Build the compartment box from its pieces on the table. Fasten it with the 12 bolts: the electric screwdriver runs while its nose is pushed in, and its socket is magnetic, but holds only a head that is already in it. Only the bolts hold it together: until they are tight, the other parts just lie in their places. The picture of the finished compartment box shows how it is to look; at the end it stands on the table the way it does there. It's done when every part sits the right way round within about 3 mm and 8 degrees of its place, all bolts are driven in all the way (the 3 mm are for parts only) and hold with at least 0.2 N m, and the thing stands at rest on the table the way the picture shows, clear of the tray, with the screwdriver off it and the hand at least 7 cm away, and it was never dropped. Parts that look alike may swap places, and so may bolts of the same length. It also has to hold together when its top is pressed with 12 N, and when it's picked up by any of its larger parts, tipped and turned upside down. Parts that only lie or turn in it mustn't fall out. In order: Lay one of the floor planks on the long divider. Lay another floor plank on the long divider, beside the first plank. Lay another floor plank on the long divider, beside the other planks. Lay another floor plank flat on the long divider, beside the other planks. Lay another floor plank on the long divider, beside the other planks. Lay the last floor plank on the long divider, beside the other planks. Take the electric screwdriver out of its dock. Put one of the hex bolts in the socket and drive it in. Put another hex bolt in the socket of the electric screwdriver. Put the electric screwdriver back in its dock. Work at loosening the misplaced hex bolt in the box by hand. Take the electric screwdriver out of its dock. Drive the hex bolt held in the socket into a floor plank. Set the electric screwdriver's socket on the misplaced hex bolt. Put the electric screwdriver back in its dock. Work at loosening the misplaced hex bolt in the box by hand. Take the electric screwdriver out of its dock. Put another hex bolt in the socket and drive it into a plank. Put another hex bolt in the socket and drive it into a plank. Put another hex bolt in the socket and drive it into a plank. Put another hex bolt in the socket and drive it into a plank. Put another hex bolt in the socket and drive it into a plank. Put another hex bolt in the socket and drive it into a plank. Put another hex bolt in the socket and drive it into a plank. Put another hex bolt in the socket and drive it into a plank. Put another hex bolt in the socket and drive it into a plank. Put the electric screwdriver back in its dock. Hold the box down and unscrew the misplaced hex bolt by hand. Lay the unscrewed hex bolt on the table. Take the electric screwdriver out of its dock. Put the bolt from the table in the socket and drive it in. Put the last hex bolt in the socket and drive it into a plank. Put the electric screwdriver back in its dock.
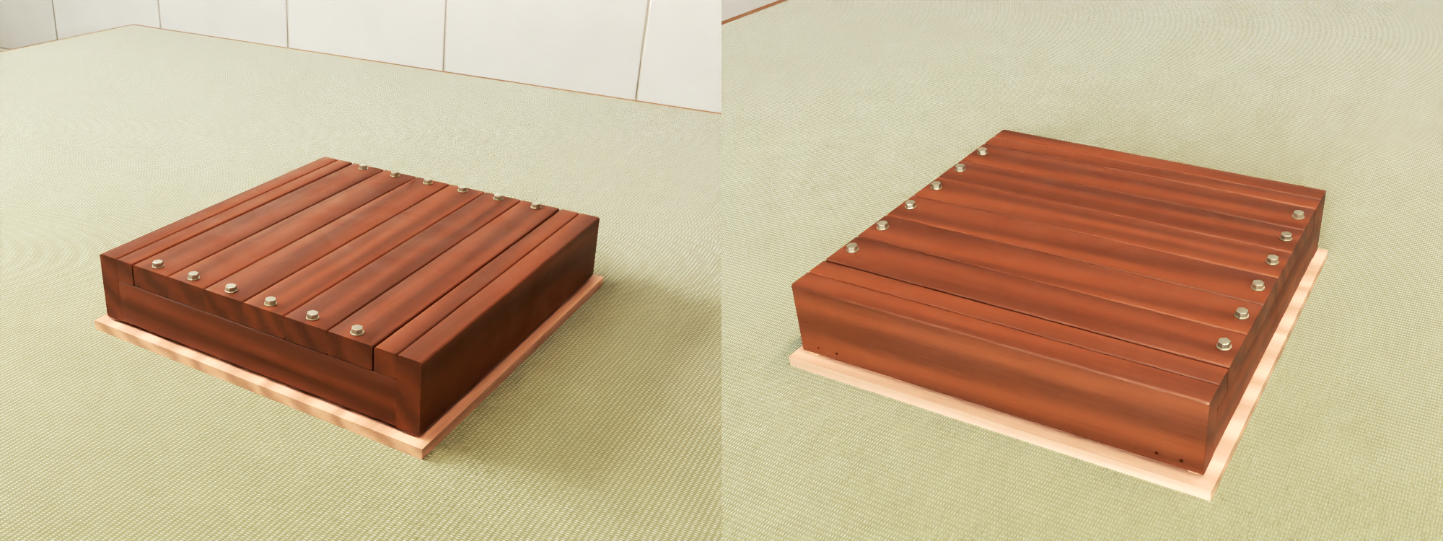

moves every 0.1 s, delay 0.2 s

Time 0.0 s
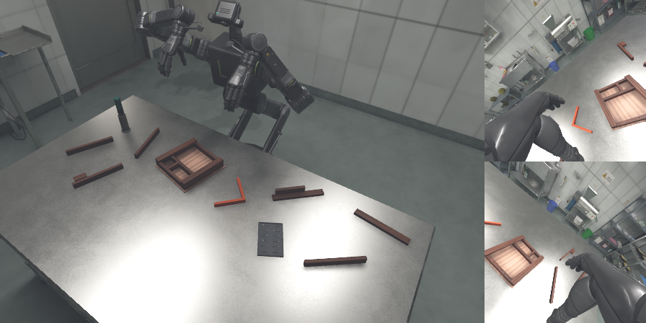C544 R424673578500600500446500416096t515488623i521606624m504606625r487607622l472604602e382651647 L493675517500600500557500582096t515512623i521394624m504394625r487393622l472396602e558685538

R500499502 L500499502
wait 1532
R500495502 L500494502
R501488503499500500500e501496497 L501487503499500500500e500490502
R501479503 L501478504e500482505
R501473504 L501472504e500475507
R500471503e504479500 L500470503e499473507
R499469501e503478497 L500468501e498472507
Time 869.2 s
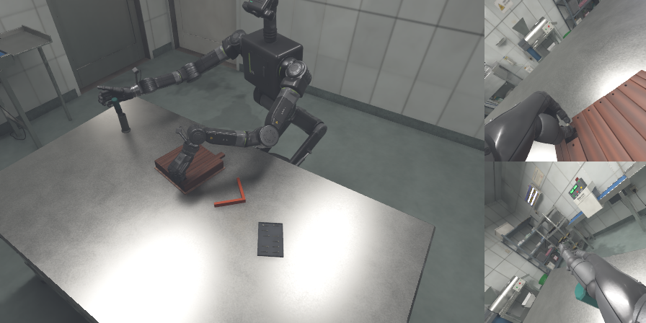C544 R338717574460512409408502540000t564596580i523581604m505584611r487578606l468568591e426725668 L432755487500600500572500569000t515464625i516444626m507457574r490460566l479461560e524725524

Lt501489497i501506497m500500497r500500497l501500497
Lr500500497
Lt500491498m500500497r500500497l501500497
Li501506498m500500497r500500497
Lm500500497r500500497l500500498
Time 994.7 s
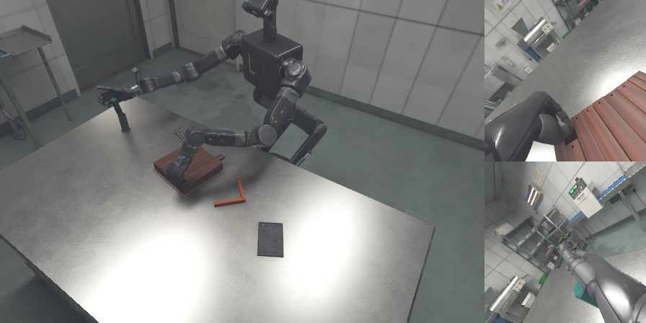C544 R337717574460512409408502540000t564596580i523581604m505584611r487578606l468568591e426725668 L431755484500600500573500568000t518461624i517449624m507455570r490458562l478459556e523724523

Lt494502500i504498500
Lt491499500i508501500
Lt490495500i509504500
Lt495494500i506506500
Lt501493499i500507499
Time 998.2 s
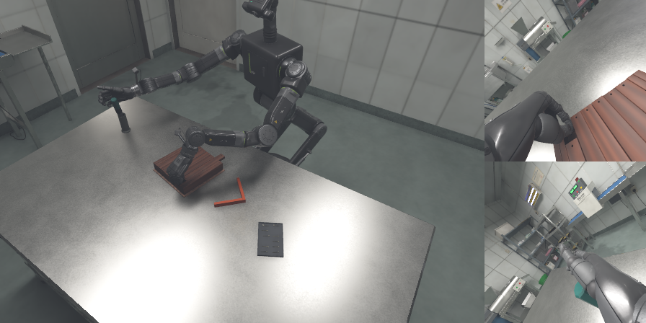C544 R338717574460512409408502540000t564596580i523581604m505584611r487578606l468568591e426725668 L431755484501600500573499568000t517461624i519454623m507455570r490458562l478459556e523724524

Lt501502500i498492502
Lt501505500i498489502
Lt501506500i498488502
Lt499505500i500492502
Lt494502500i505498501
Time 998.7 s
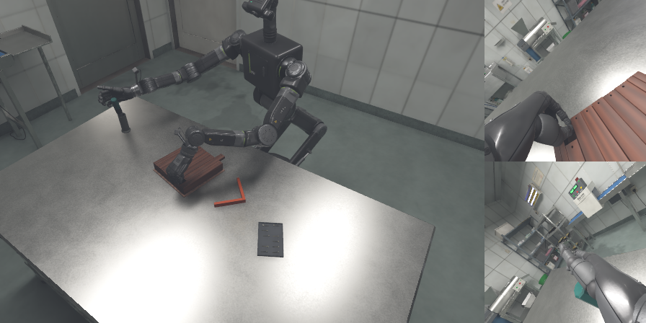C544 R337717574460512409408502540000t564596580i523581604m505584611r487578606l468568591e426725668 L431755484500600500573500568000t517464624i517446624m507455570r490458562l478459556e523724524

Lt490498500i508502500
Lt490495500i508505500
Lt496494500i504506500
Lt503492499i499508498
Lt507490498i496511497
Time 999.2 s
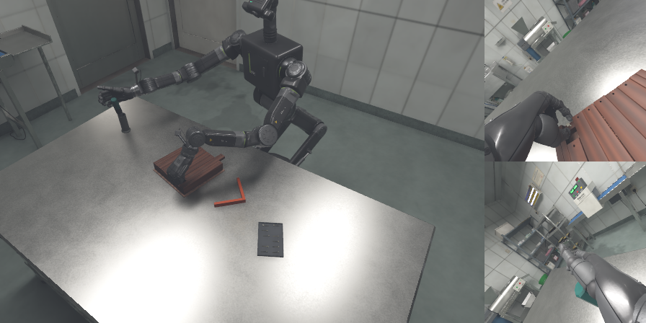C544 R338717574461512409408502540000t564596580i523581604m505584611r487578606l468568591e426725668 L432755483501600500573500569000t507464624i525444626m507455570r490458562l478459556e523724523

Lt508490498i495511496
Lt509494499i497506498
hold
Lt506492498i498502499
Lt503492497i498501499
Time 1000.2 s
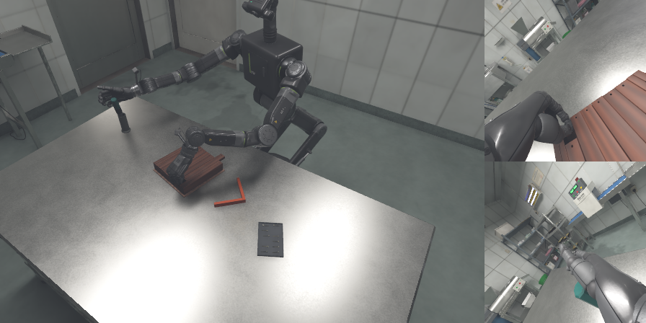C544 R337717574460512409408502540000t564596580i523581604m505584611r487578606l468568591e426725668 L431755484501600500573499568000t517461624i519454623m507455570r490458562l478459556e523724524

Lt501504500i498491502
Lt501507500i498488502
Lt500506500i498488502
Lt496503500i503494501
Lt491499500i507500500
Lt490496500i509504500
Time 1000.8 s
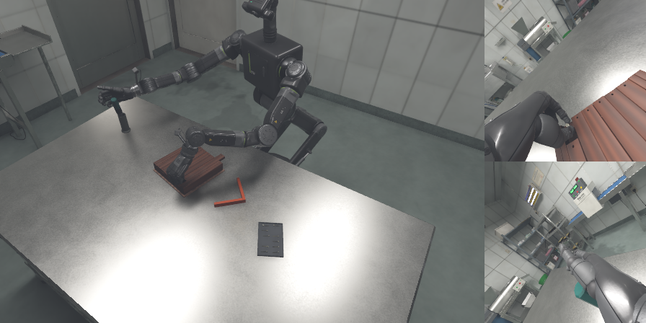C544 R338717574461512409408502540000t564596580i523581604m505584611r487578606l468568591e426725668 L431755483501600500573500569002t517466624i516443625m507455570r490458562l478459556e523724523

Lt493494500i506505500
Lt500493499i501506499
Lt506491499i496509498
Lt509490498i495511497
Lt510493499i496509497
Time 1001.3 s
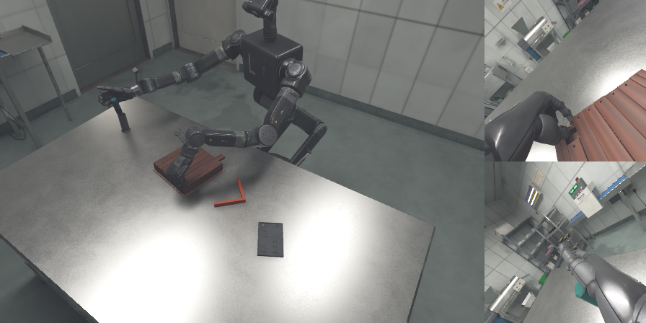C544 R338717574461512409408502540000t564596580i523581604m505584611r487578606l468568591e426725668 L432755483501600500573500569000t508462624i526446625m507455570r490458562l478459556e523724523

Li498505498
Lt507493498i498503498
Lt503492497i498502499
Lt502492496i498503498
Lt503491496
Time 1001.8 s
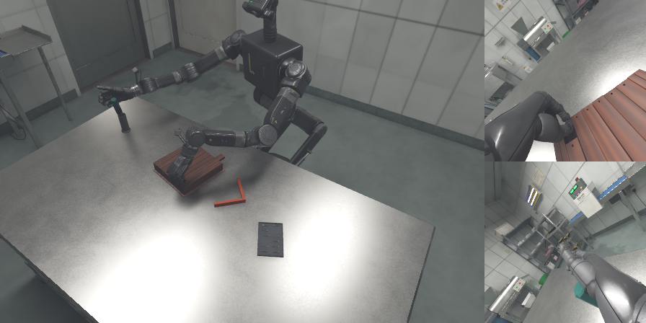C544 R338717574460512409408502540000t564596580i523581604m505584611r487578606l468568591e426725668 L431755483501600500573499569000t517461625i521454623m507455570r490458562l478459556e523724523

hold
Li499504498
Lt503491496
Lt500503500i498492502
Lt500506500i498490502
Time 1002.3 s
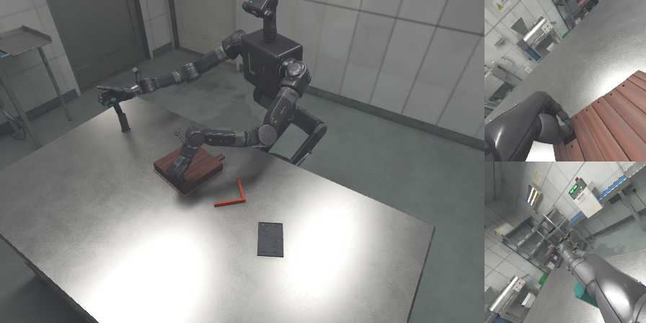C544 R337717574460512409408502540000t564596580i523581604m505584611r487578606l468568591e426725668 L431755484501600500573499568000t517460624i518453623m507455570r490458562l478459556e523724524

Lt500507500i498489502
Lt497505501i501495501
Lt493501500i506499500
Lt490497500i509503500
Lt491495500i508505500
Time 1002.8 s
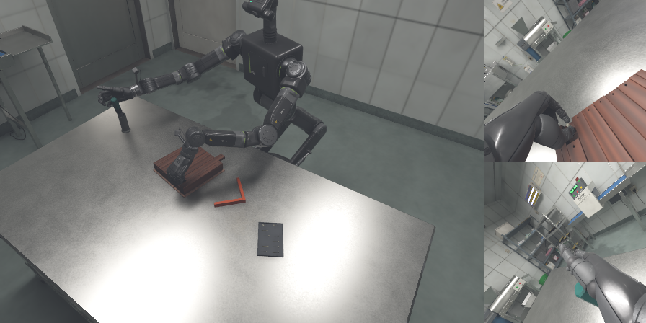C544 R338717574461512409408502540000t564596580i523581604m505584611r487578606l468568591e426725668 L431755483501600500573500569003t517467624i516442625m507455570r490458562l478459556e523724523

Lt497494500i503506500
Lt504492499i498508498
Lt507489498i495511497
Lt509493499i495509497
Li497504498
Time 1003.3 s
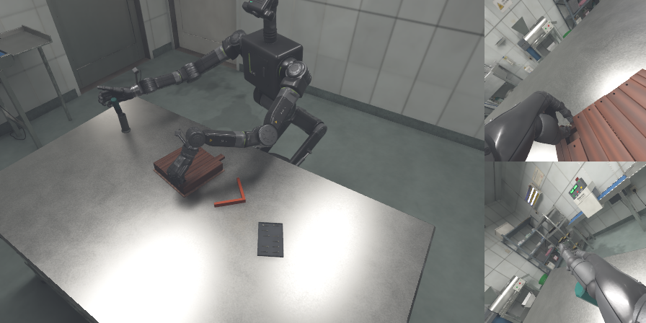C544 R338717574461512409408502540000t564596580i523581604m505584611r487578606l468568591e426725668 L432755483501600500573500569000t509461624i525447626m507455570r490458562l478459556e523724523

Lt508494498
Lt504493497
Li499501499
Lt503491496i499502499
Li498503499
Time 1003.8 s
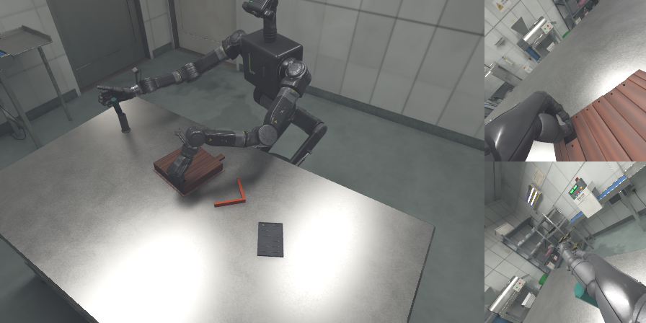C544 R338717574460512409408502540000t564596580i523581604m505584611r487578606l468568591e426725668 L431755483501600500573499569000t516461625i520454623m507455570r490458562l478459556e523724523

Lt504490496
hold
Lt501502500i499493502
Lt501504500i498490502
Lt501506500i498488502
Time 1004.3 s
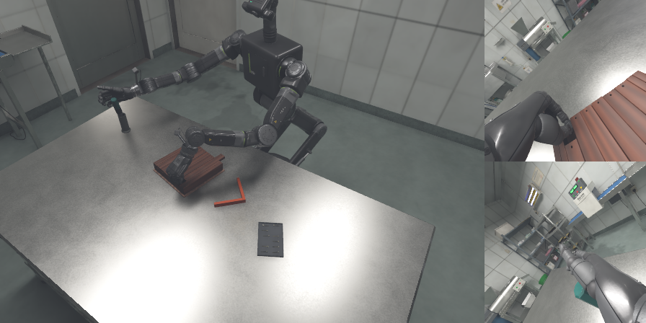C544 R337717574460512409408502540000t564596580i523581604m505584611r487578606l468568591e426725668 L431755484500600500573500568000t516461624i518454623m507455570r490458562l478459556e523724524

Lt499505500i499492501
Lt495503500i504498500
Lt491498500i508502500
Lt490495500i509504500
Lt494494500i505505500
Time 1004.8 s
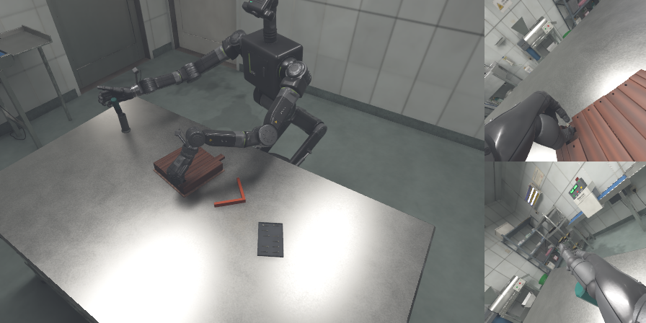C544 R338717574461512409408502540000t564596580i523581604m505584611r487578606l468568591e426725668 L431755483501600500573500569004t515467624i517442625m507455570r490458562l478459556e523724523

Lt501493500i500507499
Lt506490498i496510497
Lt508490498i495511497
Lt509494499i497506498
hold
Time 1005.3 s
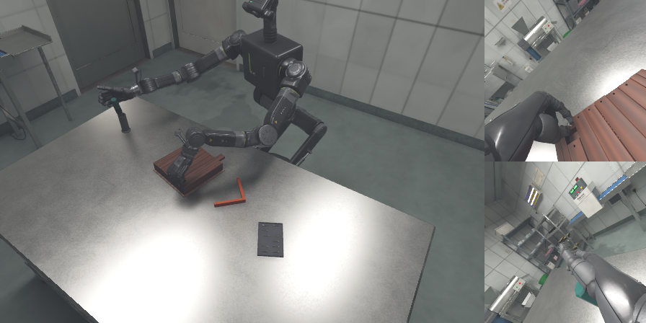C544 R338717574461512409408502540000t564596580i523581604m505584611r487578606l468568591e426725668 L432755483501600500573500569000t509460624i524449625m507455570r490458562l478459556e523724523

Lt508493497i499503498
Lt504492497
Lt502492497i498502499
Lt503491496
Li498503498
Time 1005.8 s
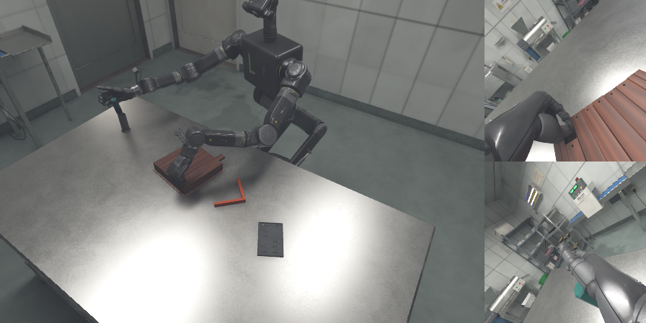C544 R338717574460512409408502540000t564596580i523581604m505584611r487578606l468568591e426725668 L431755483501600500573499569000t517461625i521454623m507455570r490458562l478459556e523724523

Lt503490496i499504498
hold
Lt500503500i498492502
Lt501506500i498489502
Lt501506500i499489502
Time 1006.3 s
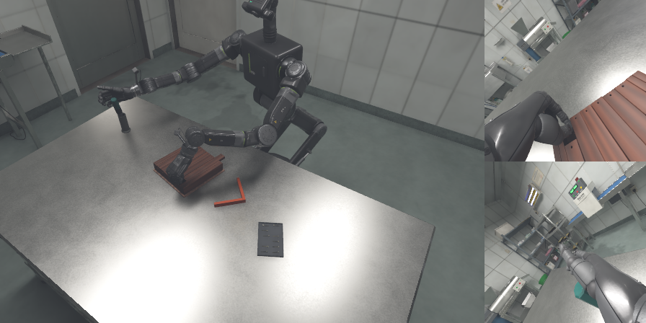C544 R337717574460512409408502540000t564596580i523581604m505584611r487578606l468568591e426725668 L431755484500600500573500568000t516460624i518453623m507455570r490458562l478459556e523724524

Lt497504500i502494501
Lt493500500i507499500
Lt490497500i509503500
Lt491495500i507505500
Lt498494500i502506500
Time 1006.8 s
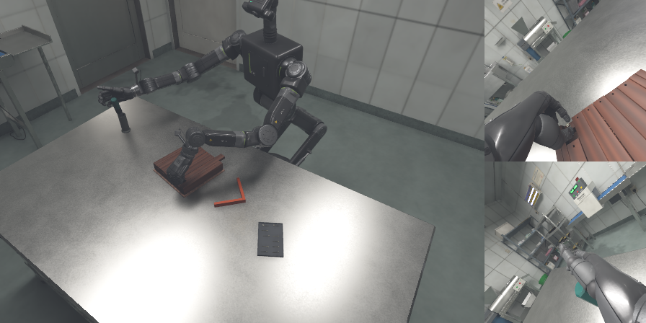C544 R338717574461512409408502540000t564596580i523581604m505584611r487578606l468568591e426725668 L431755483501600500573500569003t514467624i519442625m507455570r490458562l478459556e523724523

Lt505491499i497510498
Lt508489498i495511497
Lt509493499i495509497
Lt509494499
Lt508493498
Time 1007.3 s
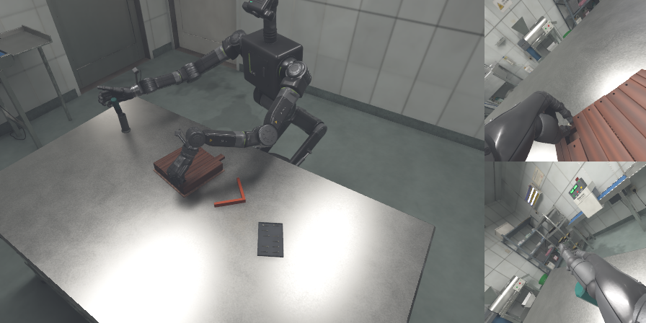C544 R338717574461512409408502540000t564596580i523581604m505584611r487578606l468568591e426725668 L432755483501600500573500569000t509460624i524450625m507455570r490458562l478459556e523724523

Li499502499
Lt502492497i499502499
Lt503491496
Li498503498
Lt503490496
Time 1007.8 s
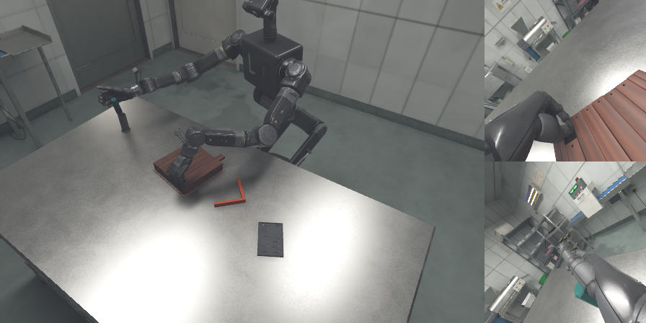C544 R338717574460512409408502540000t564596580i523581604m505584611r487578606l468568591e426725668 L431755483501600500573499569000t517461625i520454624m507455570r490458562l478459556e523724523

Li499504498
Lt500503500i498493502
Lt501505500i498490502
Lt501507500i498489502
Lt499505500i501494500
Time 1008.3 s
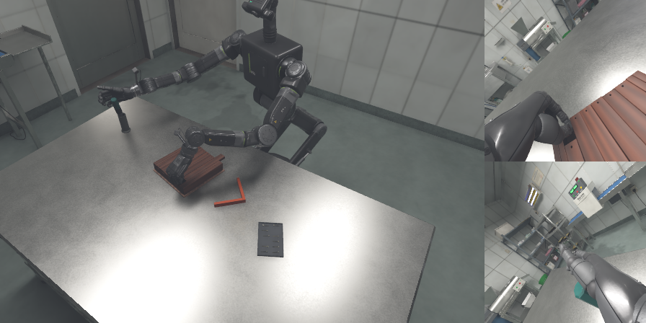C544 R337717574460512409408502540000t564596580i523581604m505584611r487578606l468568591e426725668 L431755484500600500573500568000t516461624i517452623m507455570r490458562l478459556e523724524

Lt494502500i505498500
Lt491497500i509502500
Lt490495500i508504500
Lt495494500i504506500
Lt502492500i499508499
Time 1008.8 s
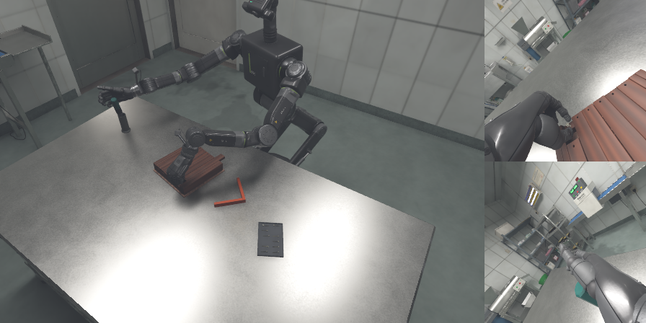C544 R338717574461512409408502540000t564596580i523581604m505584611r487578606l468568591e426725668 L431755483501600500573500569003t511466624i522442625m507455570r490458562l478459556e523724523

Lt507490498i496511497
Lt508490498i495512496
Lt509494499i496509497
Lt508495499i498503499
Lt506494498
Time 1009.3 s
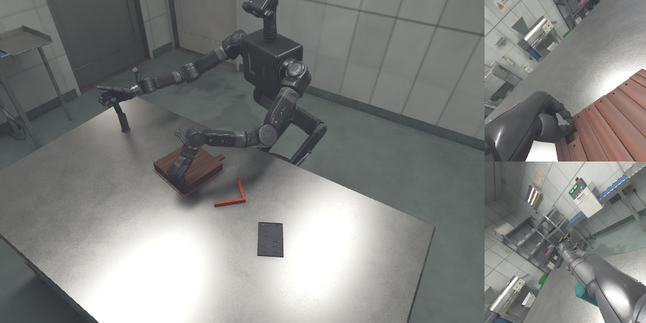C544 R338717574461512409408502540000t564596580i523581604m505584611r487578606l468568591e426725668 L432755483501600500573499569000t510459624i523453624m507455570r490458562l478459556e523724523

Lt504493497i499501499
Lt504492496i498502498
Lt504491496
Li498502499
hold
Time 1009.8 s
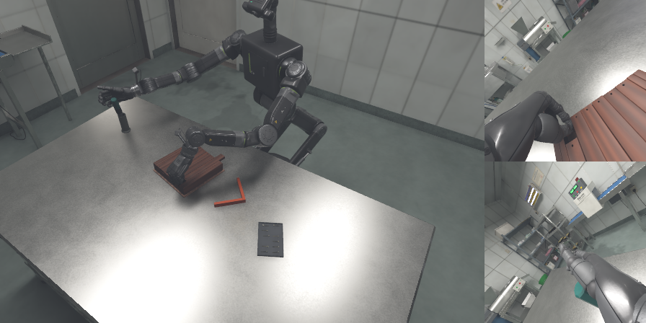C544 R338717574460512409408502540000t564596580i523581604m505584611r487578606l468568591e426725668 L431755483501600500573499568000t515460624i520455623m507455570r490458562l478459556e523724523

hold
Lt502504500i498490502
Lt502507500i498487502
Li499489502
Lt496504500i503495501
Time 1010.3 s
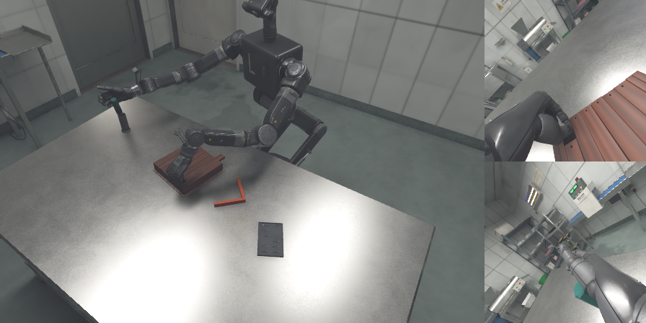C544 R337717574460512409408502540000t564596580i523581604m505584611r487578606l468568591e426725668 L431755484500600500573500568000t516462624i517452623m507455570r490458563l478459556e523724524

Lt492499500i508501500
Lt490496500i509504500
Lt493494500i506505500
Lt499493500i500507499
Lt505491499i496510498
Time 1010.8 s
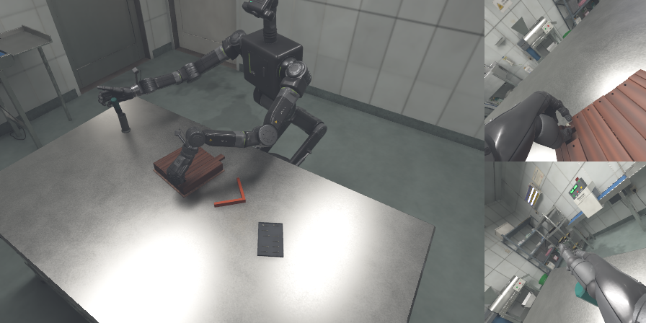C544 R338717574461512409408502540000t564596580i523581604m505584611r487578606l468568591e426725668 L432755483501600500573500569001t509465624i524443625m507455570r490458562l478459556e523724523

Lt508490498i495512497
Lt509494499i496507498
hold
Lt506493498
Lt504493497i499501499
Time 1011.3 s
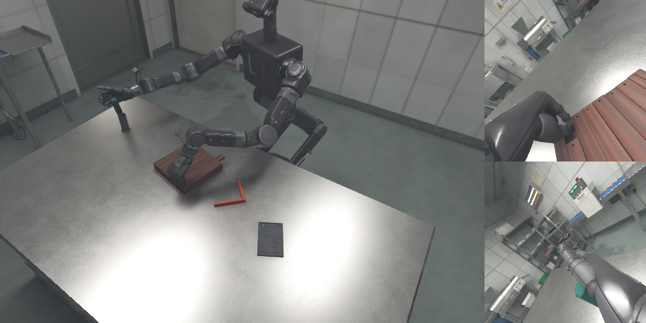C544 R338717574460512409408502540000t564596580i523581604m505584611r487578606l468568591e426725668 L432755483501600500573499569000t512460625i521454624m507455570r490458562l478459556e523724523

Lt503493496i499501498
Lt503492496i499502498
Lt503491496i499503498
hold
Lt503491497i499504499
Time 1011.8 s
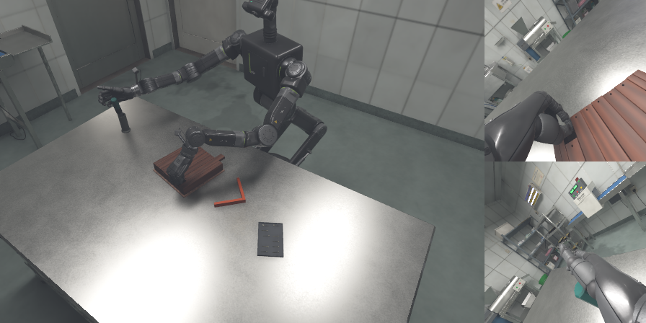C544 R338717574460512409408502540000t564596580i523581604m505584611r487578606l468568591e426725668 L431755483501600500573499568000t517460624i519453623m507455570r490458562l478459556e523724523

Lt501503500i498492502
Lt501506500i498489502
Lt501507500i498489502
Lt498505500i501493501
Lt493501500i506499500
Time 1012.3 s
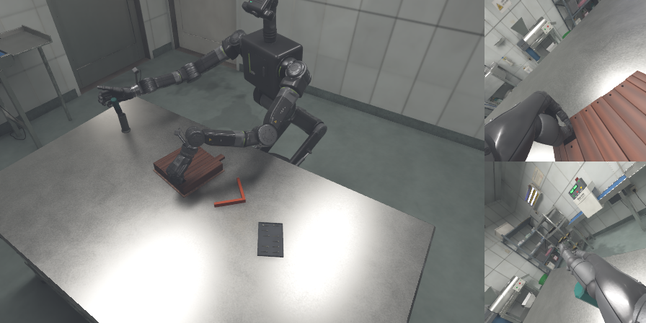C544 R337717574460512409408502540000t564596580i523581604m505584611r487578606l468568591e426725668 L431755484500600500573500568000t517463623i517448624m507455570r490458562l478459556e523724524

Lt490497500i509503500
Lt491495500i508505500
Lt497494500i503506499
Lt504492499i498508498
Lt507489498i495511497
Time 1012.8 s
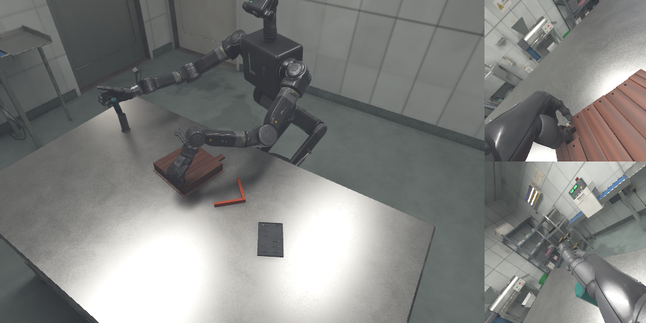C544 R338717574461512409408502540000t564596580i523581604m505584611r487578606l468568591e426725668 L432755483501600500573500569000t508465624i525444625m507455570r490458562l478459556e523724523

Lt509493499i495510497
Li497506498
Li498503499
Lt504494498
Lt504493497i499501499
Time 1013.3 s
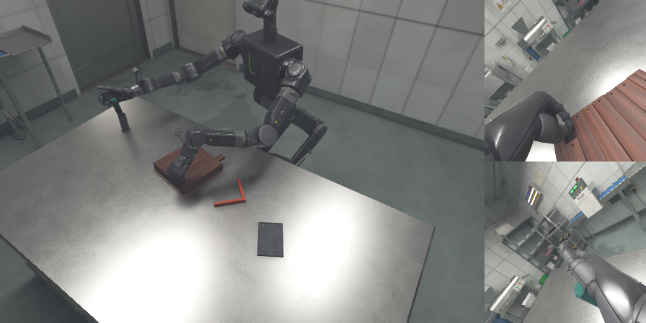C544 R338717574460512409408502540000t564596580i523581604m505584611r487578606l468568591e426725668 L431755483501600500573499569000t515460624i521455623m507455570r490458562l478459556e523724523

Lt504492497i498502499
Lt504491496
hold
hold
Lt502502500i498492502
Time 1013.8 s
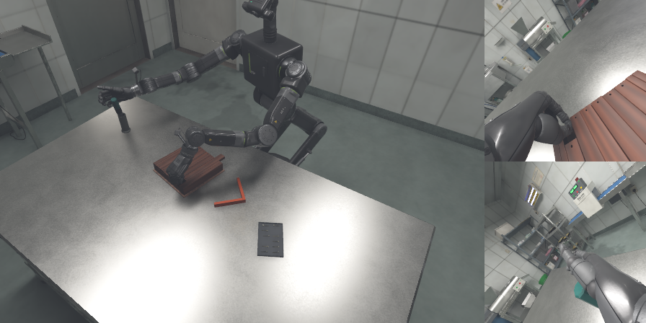C544 R338717574460512409408502540000t564596580i523581604m505584611r487578606l468568591e426725668 L431755484501600500573499568000t515460624i519454623m507455570r490458562l478459556e523724524

Lt503505500i498489502
Lt503506500i498487502
Lt500504500i499490502
Lt495502500i504497500
Lt491498500i508502500
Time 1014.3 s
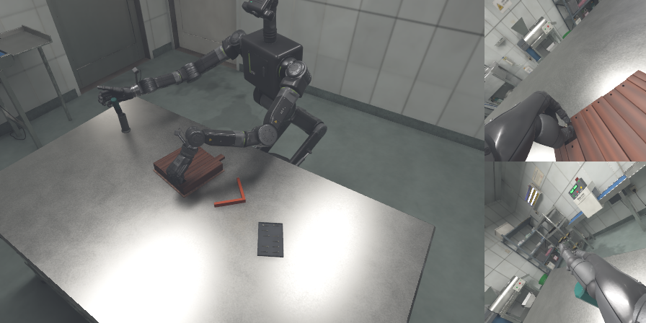C544 R338717574461512409408502540000t564596580i523581604m505584611r487578606l468568591e426725668 L431755483501600500573500569002t517466624i516443625m507455570r490458562l478459556e523724523

Lt490495500i509504500
Lt494494500i505505500
Lt501493500i500507499
Lt506491499i496510498
Lt508490498i495512497
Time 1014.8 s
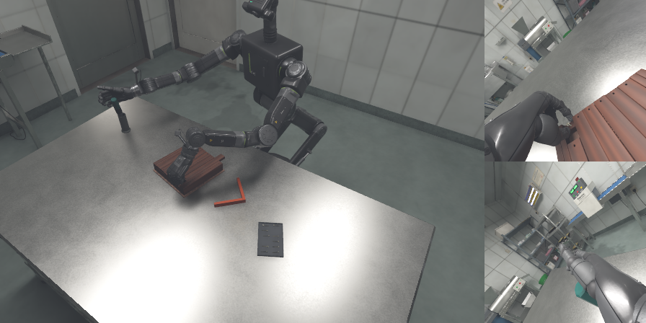C544 R338717574461512409408502540000t564596580i523581604m505584611r487578606l468568591e426725668 L432755482501600500572500569000t508463624i526446625m507455570r490458562l478459556e523724523

Lt509494499i496509497
Lt508494498
Li499501499
Lt503493497i498500499
Lt504492497i498501499
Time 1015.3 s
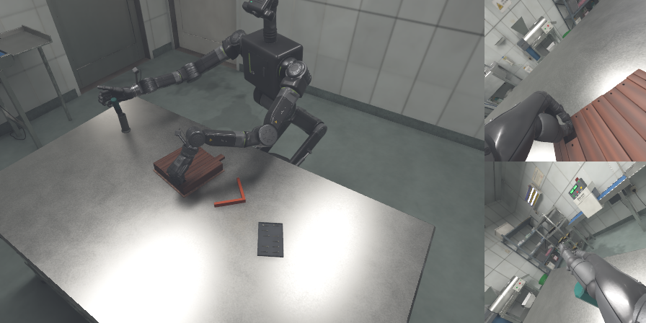C544 R338717574460512409408502540000t564596580i523581604m505584611r487578606l468568591e426725668 L432755483501600500573499569000t515460625i521455623m507455570r490458562l478459556e523724523

Lt504491496
Li499502499
Lt505490496
hold
Lt502493498i499500500
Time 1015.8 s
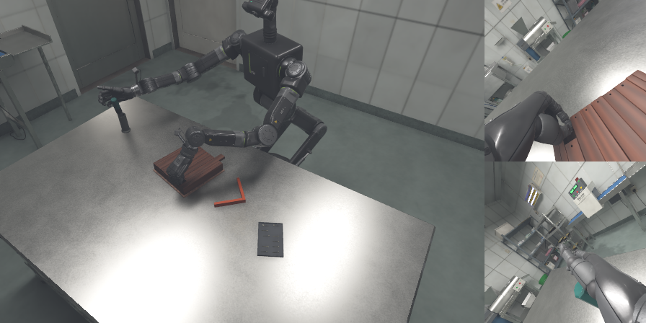C544 R337717574460512409408502540000t564596580i523581604m505584611r487578606l468568591e426725668 L431755484501600500573499568000t515460624i519455623m507455570r490458562l478459556e523724524

Lt502500499i498493501
Lt503506500i498487503
Lt503506500i498487503
hold
Lt499502501i500496501
